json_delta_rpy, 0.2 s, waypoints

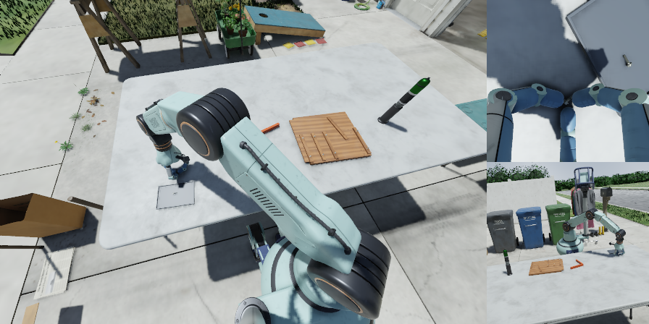R 387 405 3, -32 4 -94, -36 92 17, 13, tips 0 -14 132, 12 7 133, -12 7 132. Base. Head -14 62. Camera 41 194 650, 46 -11 -88, -24 -97 0

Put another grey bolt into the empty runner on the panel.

{"arm": {"position": {"x": 0.2, "y": -0.6, "z": -2.0}, "grip": 0.08, "thumb": {"thumb_x": 0.0, "thumb_y": 1.9, "thumb_z": 0.8}, "index": {"index_x": -1.9, "index_y": -0.9, "index_z": 0.1}, "middle": {"middle_x": 1.4, "middle_y": -1.9, "middle_z": 1.0}}, "head": {"pan": -0.1, "tilt": -0.1}}
